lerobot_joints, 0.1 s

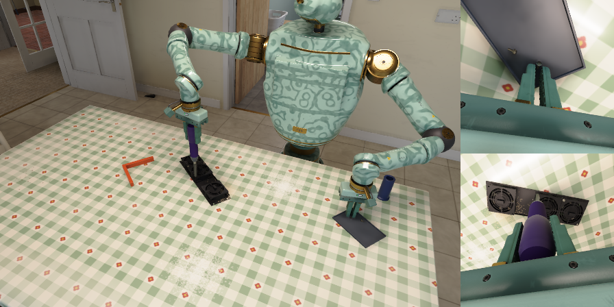R joints 123 54 -123 102 127 -89 81, 495 -311 209, 1 0 -100, -21 -98 0, 37. L joints 45 51 -59 108 90 -104 -84, 422 270 15, 0 0 -100, 25 -97 0, 8. Torso joints 301. Base. Camera 1306 205 821, -74 -34 -58, -42 91 1
{"right_j1.pos": 122.6, "right_j2.pos": 53.5, "right_j3.pos": -123.0, "right_j4.pos": 101.7, "right_j5.pos": 127.2, "right_j6.pos": -88.6, "right_j7.pos": 80.8, "right_grip.pos": 34, "left_j1.pos": 45.4, "left_j2.pos": 51.2, "left_j3.pos": -58.7, "left_j4.pos": 107.8, "left_j5.pos": 89.7, "left_j6.pos": -104.5, "left_j7.pos": -84.1, "left_grip.pos": 8, "t1.pos": 301.3, "forward.pos": 0.0, "left.pos": 0.0, "turn_left.pos": 0.0}

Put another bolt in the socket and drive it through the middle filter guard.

{"right_j1.pos": 122.7, "right_j2.pos": 53.4, "right_j3.pos": -123.0, "right_j4.pos": 101.7, "right_j5.pos": 127.3, "right_j6.pos": -88.7, "right_j7.pos": 81.0, "right_grip.pos": 25, "left_j1.pos": 45.3, "left_j2.pos": 51.2, "left_j3.pos": -58.7, "left_j4.pos": 107.8, "left_j5.pos": 89.7, "left_j6.pos": -104.4, "left_j7.pos": -84.1, "left_grip.pos": 8, "t1.pos": 301.4, "forward.pos": 0.1, "left.pos": 0.1, "turn_left.pos": 0.0}
